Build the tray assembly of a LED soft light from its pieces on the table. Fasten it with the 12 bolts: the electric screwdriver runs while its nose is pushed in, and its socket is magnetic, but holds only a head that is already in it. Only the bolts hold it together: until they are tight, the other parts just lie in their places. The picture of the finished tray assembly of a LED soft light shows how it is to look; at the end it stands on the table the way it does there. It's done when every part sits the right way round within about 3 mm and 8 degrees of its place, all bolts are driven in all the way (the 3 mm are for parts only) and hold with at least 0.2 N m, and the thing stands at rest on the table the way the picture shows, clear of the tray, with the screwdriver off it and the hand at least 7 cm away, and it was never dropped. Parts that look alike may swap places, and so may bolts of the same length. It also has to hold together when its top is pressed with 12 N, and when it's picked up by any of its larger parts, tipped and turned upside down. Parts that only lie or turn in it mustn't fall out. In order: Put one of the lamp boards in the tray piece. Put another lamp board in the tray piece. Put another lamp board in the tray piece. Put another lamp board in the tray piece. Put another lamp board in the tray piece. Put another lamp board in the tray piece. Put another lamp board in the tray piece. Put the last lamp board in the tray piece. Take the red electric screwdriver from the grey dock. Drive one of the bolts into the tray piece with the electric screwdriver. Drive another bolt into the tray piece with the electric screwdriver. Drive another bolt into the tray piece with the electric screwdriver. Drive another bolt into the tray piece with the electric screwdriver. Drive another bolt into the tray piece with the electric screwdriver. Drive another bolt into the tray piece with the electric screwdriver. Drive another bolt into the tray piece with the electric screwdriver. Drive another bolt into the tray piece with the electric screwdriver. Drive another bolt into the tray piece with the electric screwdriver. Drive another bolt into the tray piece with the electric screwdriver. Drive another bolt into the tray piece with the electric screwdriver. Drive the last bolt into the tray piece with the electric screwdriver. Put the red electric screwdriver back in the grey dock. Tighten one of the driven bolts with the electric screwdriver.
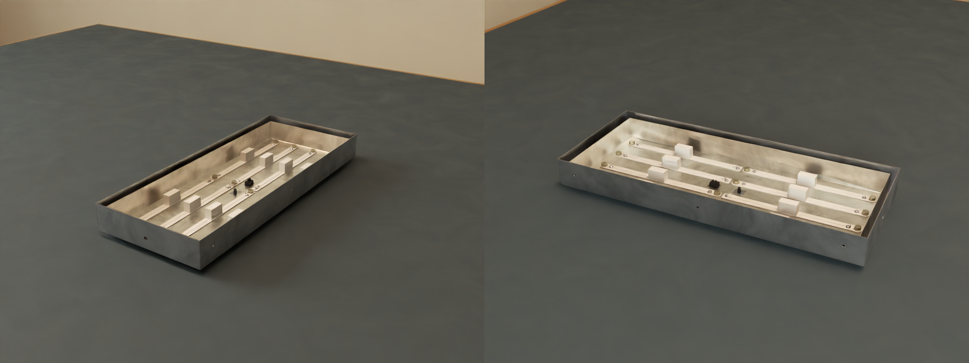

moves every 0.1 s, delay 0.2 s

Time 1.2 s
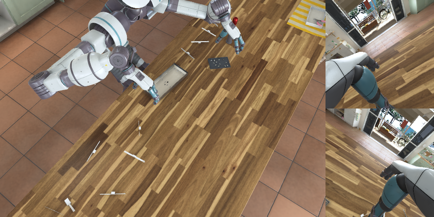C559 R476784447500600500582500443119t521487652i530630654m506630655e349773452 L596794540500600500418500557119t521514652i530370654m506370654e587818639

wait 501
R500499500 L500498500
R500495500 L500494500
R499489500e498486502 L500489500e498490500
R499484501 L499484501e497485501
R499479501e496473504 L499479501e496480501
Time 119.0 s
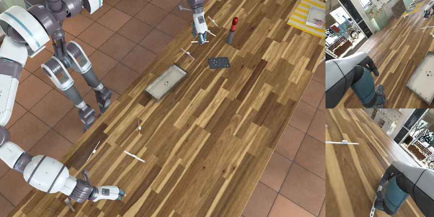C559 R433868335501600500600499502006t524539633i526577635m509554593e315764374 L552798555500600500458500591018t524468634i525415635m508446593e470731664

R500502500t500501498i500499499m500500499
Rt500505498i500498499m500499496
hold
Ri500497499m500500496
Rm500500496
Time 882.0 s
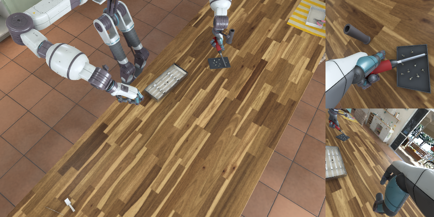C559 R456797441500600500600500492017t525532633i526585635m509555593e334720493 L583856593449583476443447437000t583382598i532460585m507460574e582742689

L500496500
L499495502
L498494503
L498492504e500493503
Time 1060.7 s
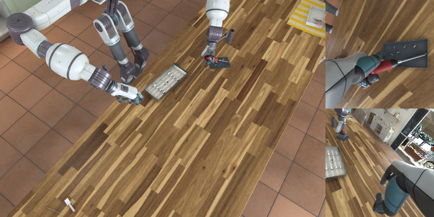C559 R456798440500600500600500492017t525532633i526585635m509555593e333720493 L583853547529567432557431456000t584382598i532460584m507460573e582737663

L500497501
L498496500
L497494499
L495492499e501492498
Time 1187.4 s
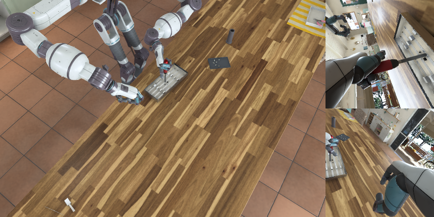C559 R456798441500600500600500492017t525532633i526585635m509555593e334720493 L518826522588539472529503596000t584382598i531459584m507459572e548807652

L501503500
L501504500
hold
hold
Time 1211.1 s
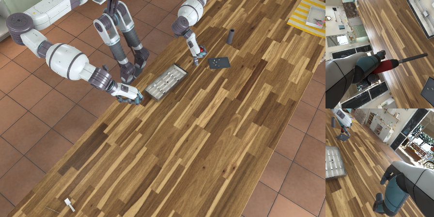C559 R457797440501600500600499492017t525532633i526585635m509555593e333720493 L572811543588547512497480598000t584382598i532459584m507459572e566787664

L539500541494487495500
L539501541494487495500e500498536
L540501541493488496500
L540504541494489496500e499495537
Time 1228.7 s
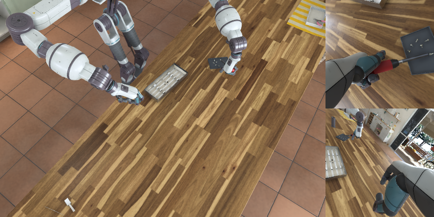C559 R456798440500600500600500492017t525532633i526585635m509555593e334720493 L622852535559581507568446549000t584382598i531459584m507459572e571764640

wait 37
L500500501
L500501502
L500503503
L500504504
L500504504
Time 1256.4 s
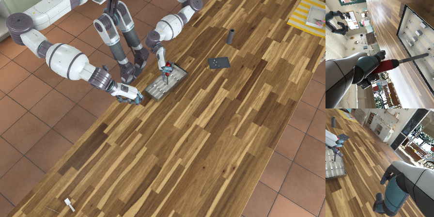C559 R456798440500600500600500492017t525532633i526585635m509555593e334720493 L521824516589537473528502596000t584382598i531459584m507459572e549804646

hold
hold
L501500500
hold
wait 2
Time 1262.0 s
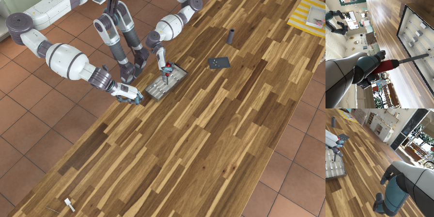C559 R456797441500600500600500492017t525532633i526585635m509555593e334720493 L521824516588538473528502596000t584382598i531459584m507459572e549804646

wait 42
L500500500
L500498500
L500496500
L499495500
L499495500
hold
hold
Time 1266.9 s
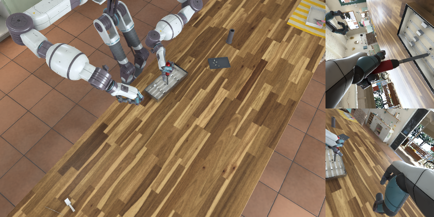C559 R456797440500600500600500492017t525532633i526585635m509555593e333720493 L521823516589537473528502596000t584382598i531459584m507459572e549804646

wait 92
L499500500
L499501499
hold
L500501500
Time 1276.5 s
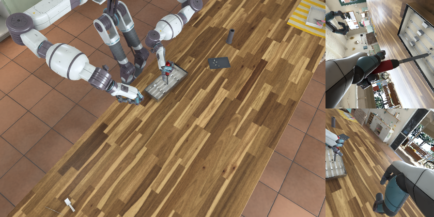C559 R456798440500600500600500492017t525532633i526585635m509555593e334720493 L521823516589537473528502596000t584382598i531459584m507459572e549804646

L500502501
L500502501
L500502500
hold
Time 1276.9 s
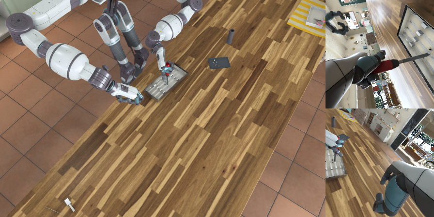C559 R456798440500600500600500492017t525532633i526585635m509555593e334720493 L521824516589537473528502596000t584382598i531459584m507459572e548804646

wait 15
L500500500
hold
hold
hold
hold
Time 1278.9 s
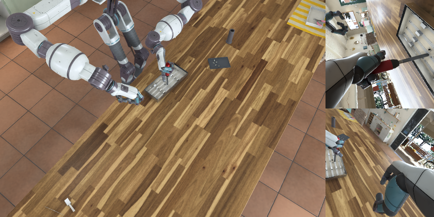C559 R456798440500600500600500492017t525532633i526585635m509555593e334720493 L521824515589537473528502596000t584382598i531459584m507459572e548804646

hold
L500500500499500500500
hold
hold
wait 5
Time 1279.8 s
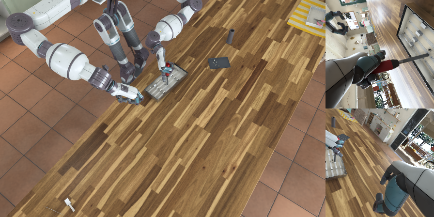C559 R456797440500600500600500492017t525532633i526585635m509555593e334720493 L521824515589537473529502596000t584382598i531459584m507459572e548804646

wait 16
L500500501
hold
L500500502
L501500503
hold
L501501502499500500500
L501502501
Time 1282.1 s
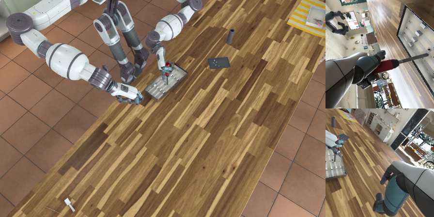C559 R456798440500600500600500492017t525532633i526585635m509555593e334720493 L521824516589537473528503596000t584382598i531459584m507459572e548805647

L501502500499500500500
L501503499
L501504500
L501504500
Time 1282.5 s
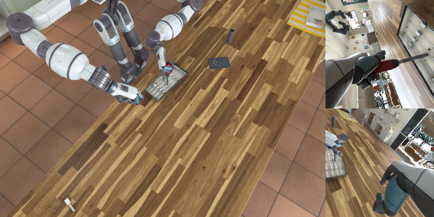C559 R456797441500600500600500492017t525532633i526585635m509555593e334720493 L522824517588537472528505596000t584382598i531459584m507459572e548805648

hold
L500503499
hold
L500504499
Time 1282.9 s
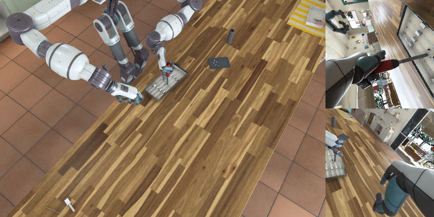C559 R456797441500600500600500492017t525532633i526585635m509555593e334720493 L522825517588538472528505596000t584382598i531459584m507459572e548805648

hold
hold
hold
L500503500
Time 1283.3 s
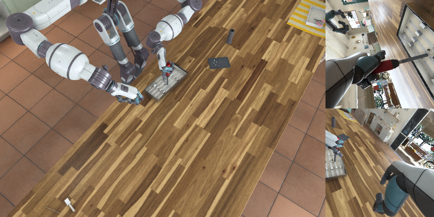C559 R456798441500600500600500492017t525532633i526585635m509555593e334720493 L522825516588538472528505596000t584382598i531459584m507459572e548805648

hold
L500504500
hold
hold
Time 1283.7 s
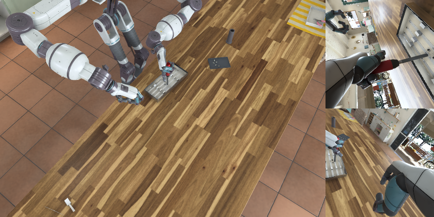C559 R456797441500600500600500492017t525532633i526585635m509555593e334720493 L522825516588538472528505596000t584382598i531459584m507459572e548805648

hold
hold
hold
hold
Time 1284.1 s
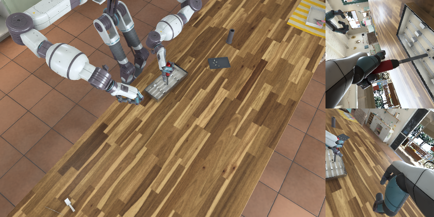C559 R456797441500600500600500492017t525532633i526585635m509555593e334720493 L522826516588538472528505596000t584382598i531459584m507459572e548806649

hold
hold
L501504500
hold
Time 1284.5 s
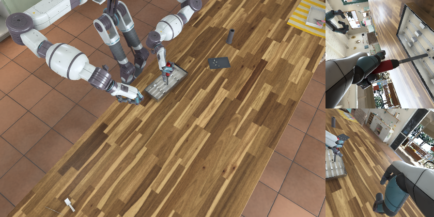C559 R456797441500600500600500492017t525532633i526585635m509555593e334720493 L522826516588538472528505596000t584382598i531459584m507459572e548806649

L500504499
L500504499
hold
hold
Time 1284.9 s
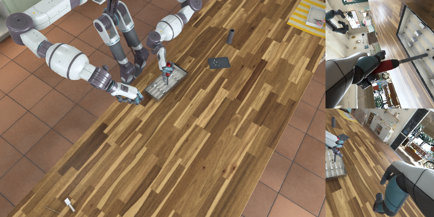C559 R456797441500600500600500492017t525532633i526585635m509555593e334720493 L522826516588538472528505596000t584382598i531459584m507459572e548806649

hold
hold
hold
hold
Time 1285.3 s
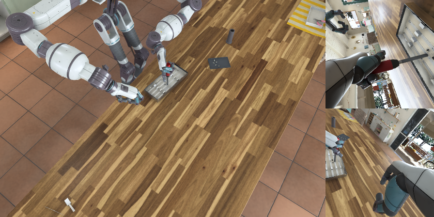C559 R456797441500600500600500492017t525532633i526585635m509555593e334720493 L522826516588538472528505596000t584382598i531459584m507459572e548806649

hold
hold
hold
L501503498501501499500
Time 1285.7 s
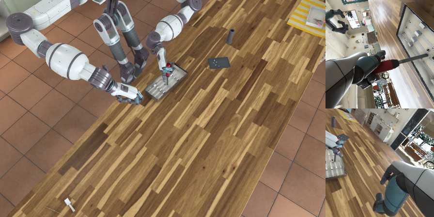C559 R456797441500600500600500492017t525532633i526585635m509555593e334720493 L522826516588538473528505596000t584382598i531459584m507459572e548806648

L504501494503500502500
L508501489507500505500e505489488
L513505483512500509500
L517509479515500511500
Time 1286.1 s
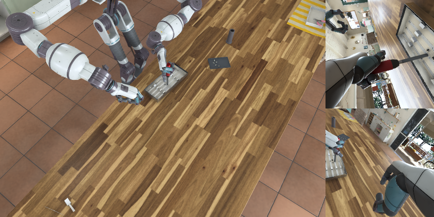C559 R456797441500600500600500492017t525532633i526585635m509555593e334720493 L523826516587540473528504596000t584382598i531459584m507459572e548805648

L518512479516501513500
L517513480515501513500
L517514481514500512500
L512510485511500510500e502486481
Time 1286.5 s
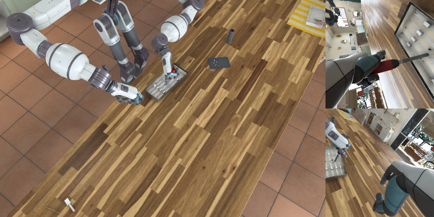C559 R456797440500600500600500492017t525532633i526585635m509555593e333720493 L528830508580557482529489595000t584382598i531459584m507459572e551799639

L508500491
L504491494
L503488496
L504487496
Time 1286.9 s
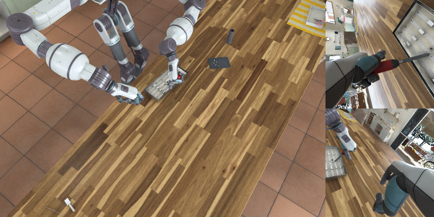C559 R457798440500600500600500492017t525532633i526585635m509555593e334720493 L534834502572569492531478593000t584382598i531459584m507459572e552793632

L503490496
L502493496
hold
hold
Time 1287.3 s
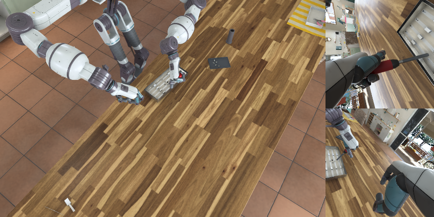C559 R456797441500600500600500492017t525532633i526585635m509555593e333719493 L535829501572569492531479593000t584382598i531459584m507459572e552791631

hold
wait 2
L500500500501500501500
hold
hold
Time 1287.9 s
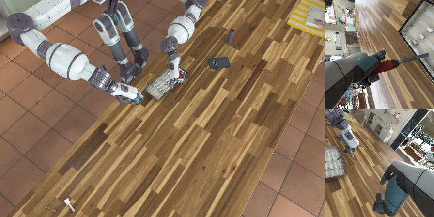C559 R456797440500600500600500492017t525532633i526585635m509555593e333720493 L535829500572569492531479593000t584382598i531459584m507459572e552791630

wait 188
L499499500
L499494500
L500487501
L510479505500502502500
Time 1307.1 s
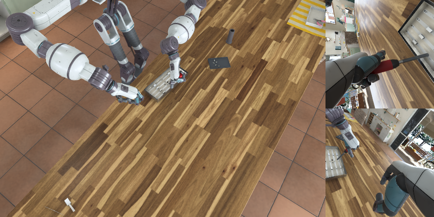C559 R456798440500600500600500492017t525532633i526585635m509555593e334720493 L535829500572569492531478593000t584382598i531459584m507459572e552791630

L522475511500504503500
L534479514501508504500
L538488514502514506500e528478533
L537496510503520508500
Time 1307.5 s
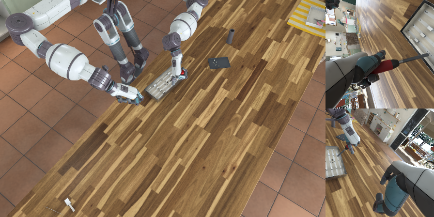C559 R456798440501600500600499492017t525532633i526585635m509555593e333720493 L539822502571570490534479592000t584382598i531459584m507459572e556787633

L532500505504526508500
L524503503506530506500
L517503504506531504500
L509502507506532501500
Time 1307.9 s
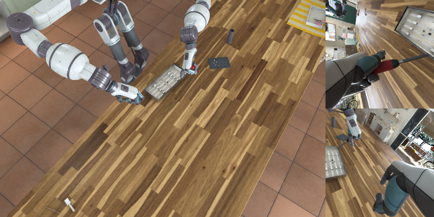C559 R457797441500600500600500492017t525532633i526585635m509555593e334720493 L553819506560576475559479578000t584382598i531459584m507459572e567778646

L503504510506533497500
L498505516506533494500
L494506521506532491500
L491508527505531488500
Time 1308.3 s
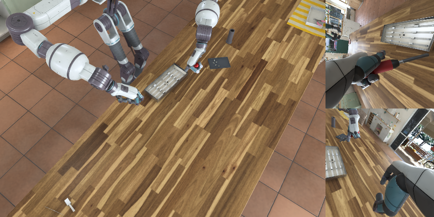C559 R456798440500600500600500492017t525532633i526585635m509555593e333720493 L557821508545578457587473542000t584382598i531459584m507459572e572769649

L490511533504530486500e507490516
L492514540503529485500
L494517545501528483500
L500523549500526483500
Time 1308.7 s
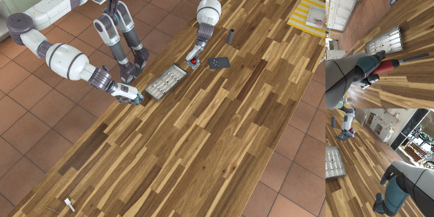C559 R456798440500600500600500492017t525532633i526585635m509555593e334720493 L554824518536574443590456500000t584382598i531459584m507459572e574765654

L506526550499524484500e506496543
L512529545499518487500
L515530538500513490500
L512530525500507494500
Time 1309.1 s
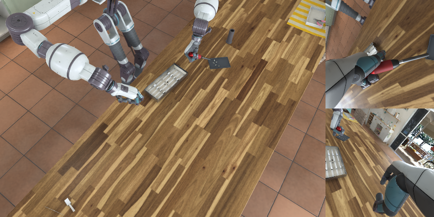C559 R456798440500600500600499492017t525532633i526585635m509555593e334720493 L553833536529565430571436470000t584382598i531459584m507459572e577764671

L508526513500503497500
L503520505
L501511501
L500504500
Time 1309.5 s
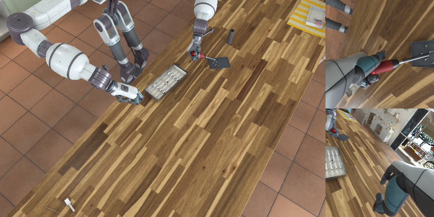C559 R456797441500600500600500492017t525532633i526585635m509555593e333720493 L558845548526561425559429463000t584382598i531459584m507459572e576767682

hold
L500499501
L500499501502500499500
hold
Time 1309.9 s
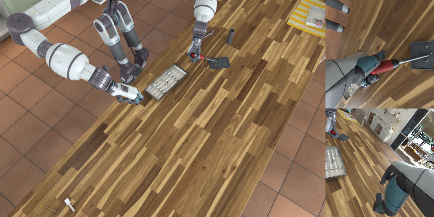C559 R456798440500600500600500492017t525532633i526585635m509555593e333720493 L558848548526561425559429463000t584382598i531459584m507459572e576768682

hold
hold
hold
hold
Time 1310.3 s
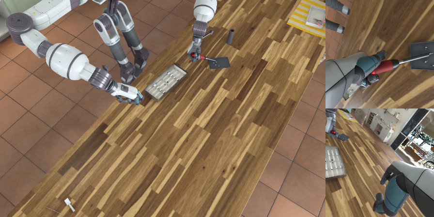C559 R456798440500600500600500492017t525532633i526585635m509555593e334720493 L558848548526561426559429462000t584382598i531459584m507459572e576768682

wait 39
L500501500
L501503500
L501505500
L502506500
L502506500
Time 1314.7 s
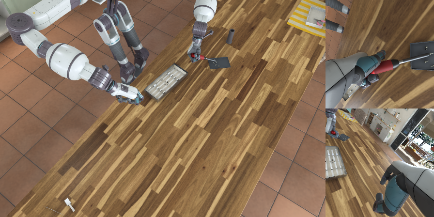C559 R456798440500600500600500492017t525532633i526585635m509555593e334720493 L559849548526561426559429462000t584382598i531459584m507459572e576768682

L502504501
L502502501
L503500501
L504500501
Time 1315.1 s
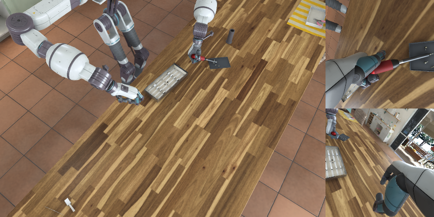C559 R456798440500600500600500492017t525532633i526585635m509555593e334720493 L559851548526561426559429462000t584382598i531459584m507459572e575769681

L504500501
L504501501
L504501501
L504500502
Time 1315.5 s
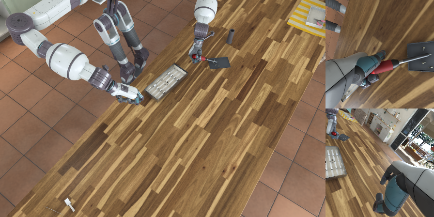C559 R456798440500600500600500492017t525532633i526585635m509555593e334720493 L561852548526561426559429462000t584382598i531459584m507459572e575769682

L504500502
L506500502
L508500501
L509499502
